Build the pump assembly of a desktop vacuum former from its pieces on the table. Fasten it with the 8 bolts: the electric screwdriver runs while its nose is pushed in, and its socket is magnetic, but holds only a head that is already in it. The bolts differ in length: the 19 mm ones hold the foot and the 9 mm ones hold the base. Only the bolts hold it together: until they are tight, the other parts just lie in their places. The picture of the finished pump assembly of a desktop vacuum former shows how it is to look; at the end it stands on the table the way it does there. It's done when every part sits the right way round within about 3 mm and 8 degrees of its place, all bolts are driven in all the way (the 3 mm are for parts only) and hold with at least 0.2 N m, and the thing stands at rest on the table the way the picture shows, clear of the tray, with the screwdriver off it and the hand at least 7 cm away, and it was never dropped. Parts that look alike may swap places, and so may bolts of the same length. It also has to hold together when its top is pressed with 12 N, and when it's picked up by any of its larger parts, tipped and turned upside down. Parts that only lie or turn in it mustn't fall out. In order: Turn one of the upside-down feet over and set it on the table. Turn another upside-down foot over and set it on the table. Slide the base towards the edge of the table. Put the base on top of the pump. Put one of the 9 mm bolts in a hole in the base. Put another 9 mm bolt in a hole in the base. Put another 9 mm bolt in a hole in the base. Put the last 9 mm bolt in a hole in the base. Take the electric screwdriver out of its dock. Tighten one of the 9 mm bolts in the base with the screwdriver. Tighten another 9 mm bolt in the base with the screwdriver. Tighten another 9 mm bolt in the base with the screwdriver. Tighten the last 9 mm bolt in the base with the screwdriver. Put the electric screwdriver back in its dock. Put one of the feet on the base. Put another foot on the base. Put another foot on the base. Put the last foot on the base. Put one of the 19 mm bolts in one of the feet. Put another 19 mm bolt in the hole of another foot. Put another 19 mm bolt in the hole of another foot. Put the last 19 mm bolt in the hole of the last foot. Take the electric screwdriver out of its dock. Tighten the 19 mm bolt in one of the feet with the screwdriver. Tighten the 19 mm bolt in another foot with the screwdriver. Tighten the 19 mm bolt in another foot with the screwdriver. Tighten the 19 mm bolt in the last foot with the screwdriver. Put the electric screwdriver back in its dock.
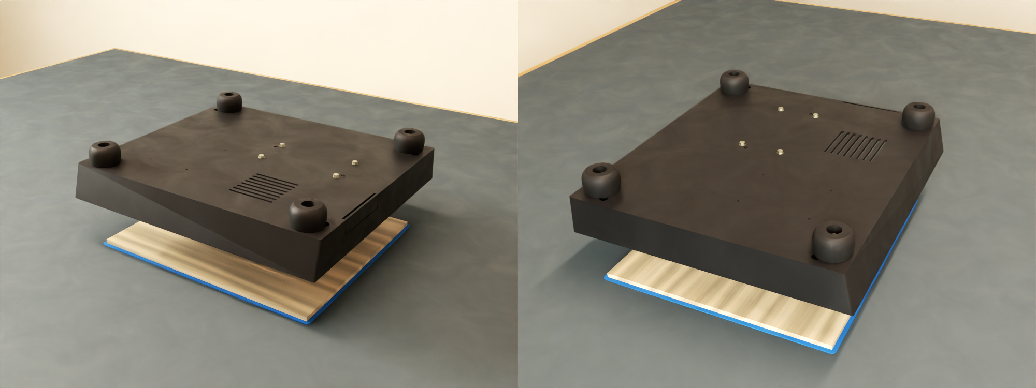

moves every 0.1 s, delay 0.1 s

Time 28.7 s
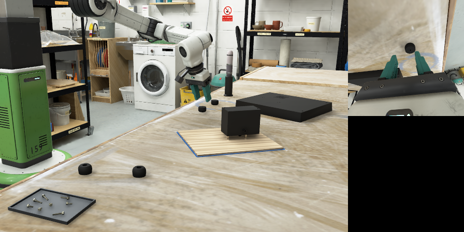C515 R529577617525592529424500565047e470506669

R500504505500496500500
hold
hold
hold
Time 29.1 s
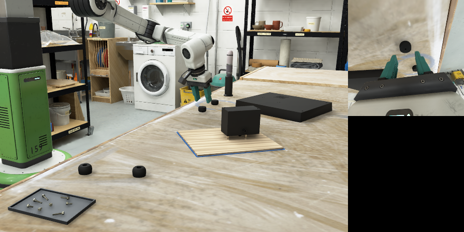C515 R529579621522593530420500560047e468507669

hold
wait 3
R500501500504500497500
R499505500511500492500
R498511500517501487500
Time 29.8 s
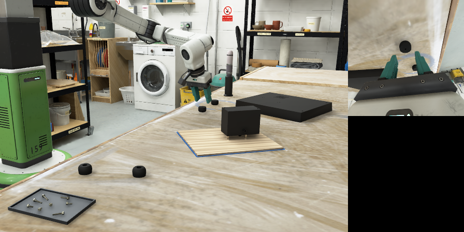C515 R529580621527589536420500560047e470508668

R498518500522500483500
R499518500520500484500
R500513499513500489500
R500507500507500495495
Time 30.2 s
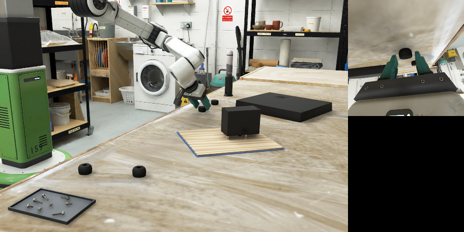C515 R529587621543570557420501560047e477514660

hold
R500501500
hold
hold
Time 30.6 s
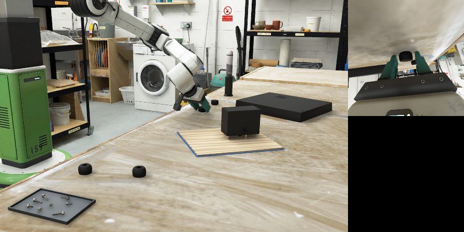C515 R529588621544568558420500560042e477514659

R499500500500500500495
hold
R500500500500500500495
hold
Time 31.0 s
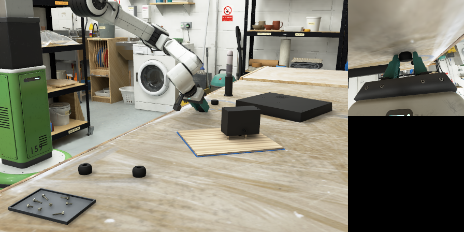C515 R529588621544568558420500560034e477514659

R500499500500500500495
hold
R500499500500500500495
R500500500
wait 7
R500498500497500502500
R500496500493500505500
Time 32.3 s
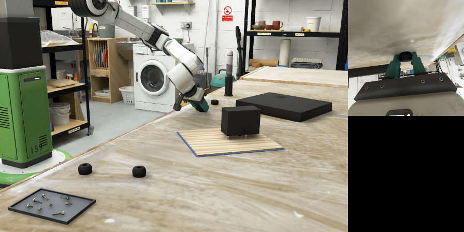C515 R529588621544568558420500560033e477514659

R500496501487500510500e488490515
R500497500481500514500
R500498500477500518500
R499499500474500520500
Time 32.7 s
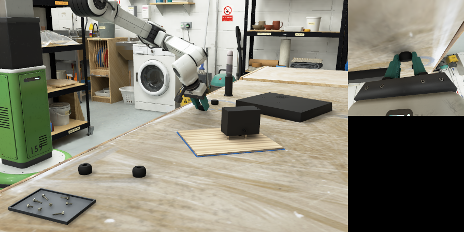C515 R529587621531585542420500560033e470511666

R500499500472500520500
R500499500472500520500e483505508
R500499500472500520500
R500500499472500520500
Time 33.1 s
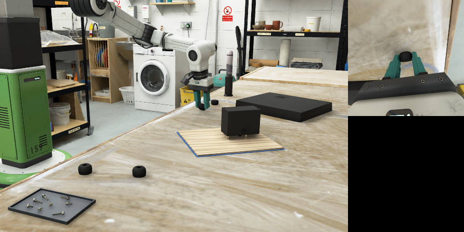C515 R528586621507599510420500560033e464513670

R500501499472500520500
R499501499473500521500
R499501499474500520500
R499501499475500519500
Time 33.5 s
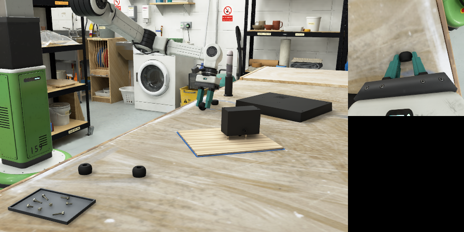C515 R528587621475591466420500560033e466521664

R499501499480500515500
R500501499485500511500
R500502500491500507500
R500503500495500504514
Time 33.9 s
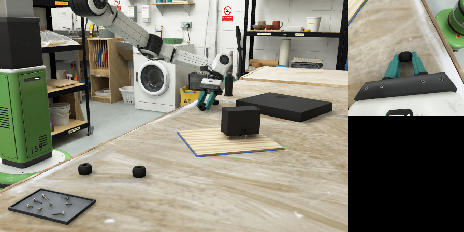C515 R528587620458571443420501560033e473525655

R499502500498500502511
hold
hold
hold
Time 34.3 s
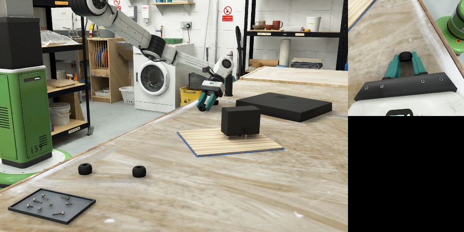C515 R528588620456568441420501560039e474525654

hold
hold
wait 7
R500499500502500499500
R499497498507500495500e491494513
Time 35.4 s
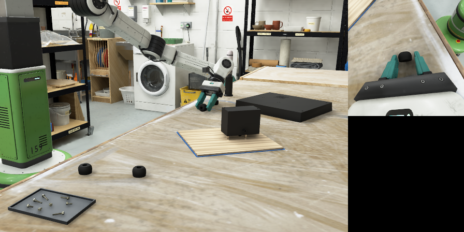C515 R528588620456568441420500560044e474525654

R498496497513500490500
R498495497519500485500
R499496497524500482500
R500497499526500481500
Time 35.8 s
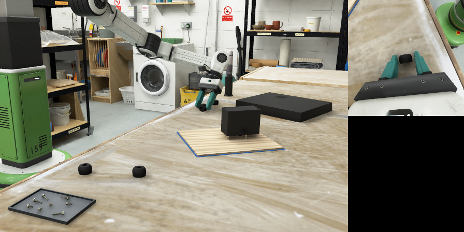C515 R528586619469586459420500560044e466521664

R500499499525500480500e490481517
R500500500525500480500
R499500500526500480500
R500500501526500481500
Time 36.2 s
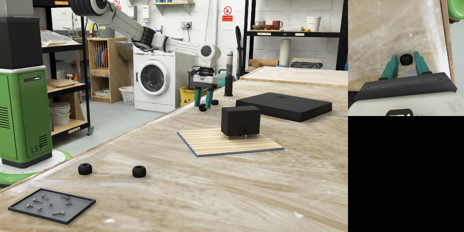C515 R528586619497600495420500560044e463513670

R500501501526500481500
R500501501526500481500e521490491
R501501500525500481500
R501501501524500482500
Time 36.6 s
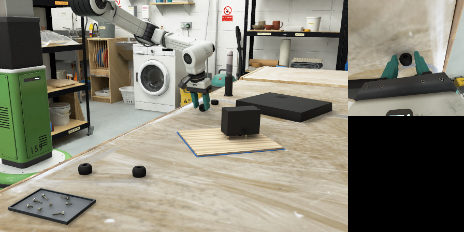C515 R528587619524592532420500560044e471510667

R501501501521500484500
R501501501515500489500
R500501500508500494495
R500501500504500498500
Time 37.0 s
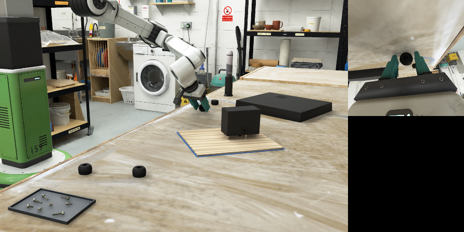C515 R528587620540576552420501560044e476511661

Re504498497
hold
hold
R499500500500500500495
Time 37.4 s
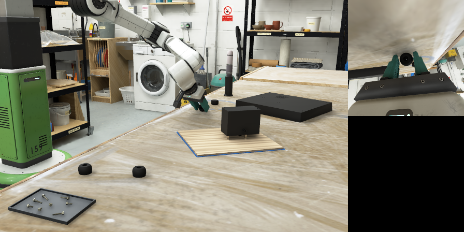C515 R528588620542573555420500561039e478511660

hold
R500500500500500500495
hold
R500500500500500500495
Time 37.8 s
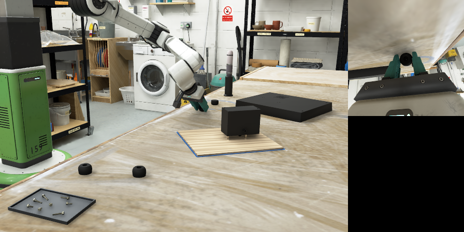C515 R528588620542573555420500561034e478511660

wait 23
R500498500
R500492499499499500500
R498488494497500502500
R494489479491504507500
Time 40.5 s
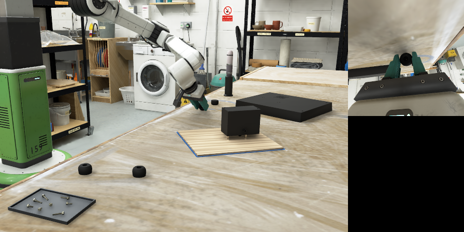C515 R528586619541573554420500560033e478511660

R489492463485508513500e499497503
R486493453481511517500
R484493448480513519500e501502498
R480493448481514520500
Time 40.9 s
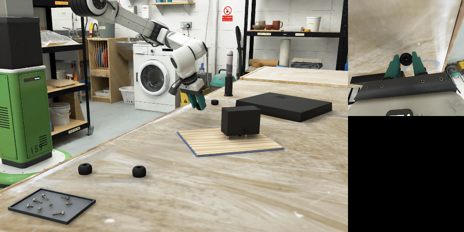C515 R522582601528592528430500571033e478510660

R477494449482514520500
R475495449483514521500e507511488
R473495449485515521500
R472495452487515521500
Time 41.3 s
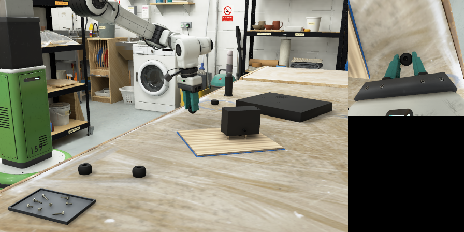C515 R514580582506600504444500583033e479513657

R472495454489515520500
R472494455491515520500e517512471
R471493455492515519500
R471493456493515519500
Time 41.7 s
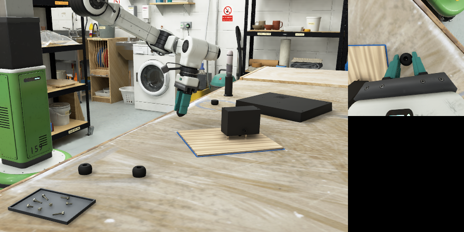C515 R500577560473596491466500594033e488520643

R469494457495515518500
R467496458496515517500e515511457
R465499460497515517500
R463503461498515516500
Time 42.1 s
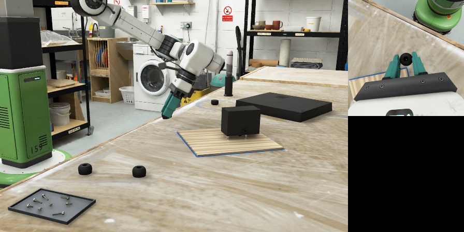C515 R487575542447585494488500599033e494526625

R464508463499516514500
R468518470500515512500
R476525478500512509500e499512463
R487524489500507504500
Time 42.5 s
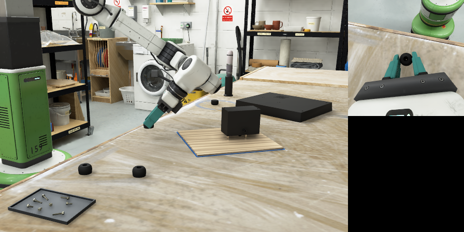C515 R474582529433574507509500600033e495532606

R496519496
R500512499
R500507500500500500500
hold
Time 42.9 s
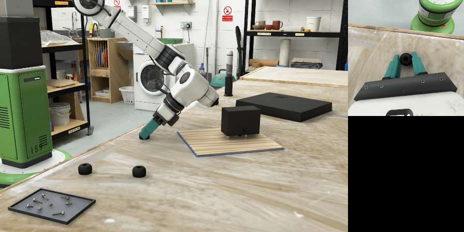C515 R473588528432573508512500599033e494534603

hold
hold
R500501500
hold
R500501500500500500514
R500501500500500499500
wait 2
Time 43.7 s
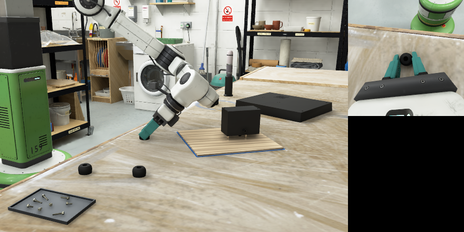C515 R473588528432573508512500599034e494534603

hold
hold
hold
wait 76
R501497500
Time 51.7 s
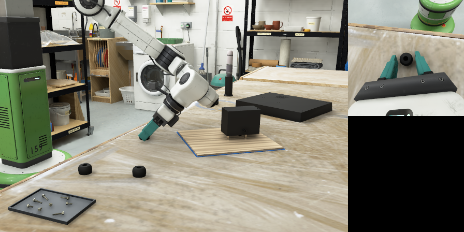C515 R473588528433573508512500599047e494534603

R503491500
R507486503500500499500
R513483511500500497500
R519484522499500494500
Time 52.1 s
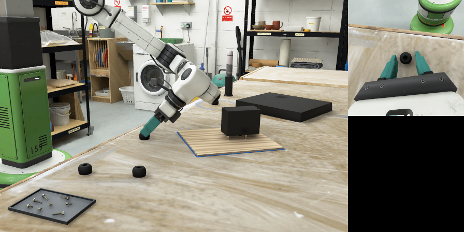C515 R476583530434575508512500599047e495531605

R524490535499500489500e504483537
R527495543498500485500
R528497547498499482500
R527498548499496482500e490483553
